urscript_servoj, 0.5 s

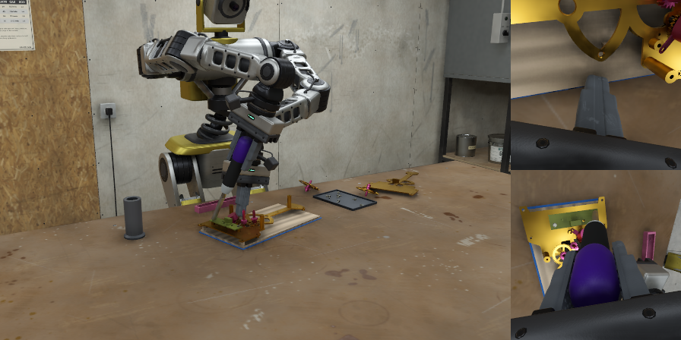R joints 99 5 -125 33 -65 102 86, 555 -200 176, -29 -28 -92, -85 -37 38, 34. L joints 71 -10 -93 58 -106 68 69, 456 -149 19, 7 -20 -98, -1 -98 20, 0. Torso joints 374. Base. Camera 1568 -702 450, -85 46 -25, 47 88 -1
servoj([1.7256, 0.0913, -2.1794, 0.5698, -1.1346, 1.7877, 1.5030]) # right
rq_move(177) # right
servoj([1.2424, -0.1715, -1.6154, 1.0048, -1.8436, 1.1941, 1.2022]) # left
rq_move(255) # left
set_torso([0.374])
set_base([0.000, 0.000, 0.0000])

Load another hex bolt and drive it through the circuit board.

servoj([1.7117, 0.0609, -2.1807, 0.5101, -1.1336, 1.8109, 1.4759]) # right
rq_move(255) # right
servoj([1.2119, -0.1819, -1.6301, 0.9613, -1.8465, 1.1726, 1.1779]) # left
set_torso([0.373])
set_base([0.000, 0.000, -0.0007])
